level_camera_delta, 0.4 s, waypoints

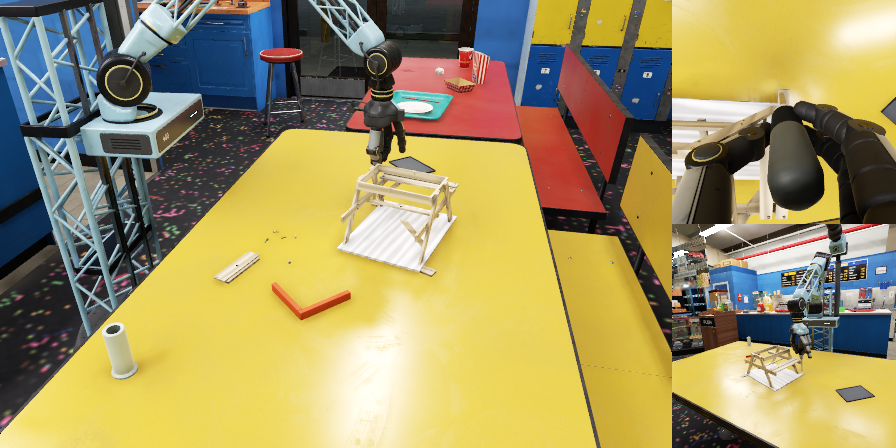R 124 571 1397, 2 100 4, 46 -5 89, 22, tips 0 -21 175, 30 19 177, 0 24 178, -30 95 176. Base. Camera 729, 0 49 87, 100 1 0

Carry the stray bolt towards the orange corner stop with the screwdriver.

R500499502500500500485t500524489i500479490m500483494 B500500500
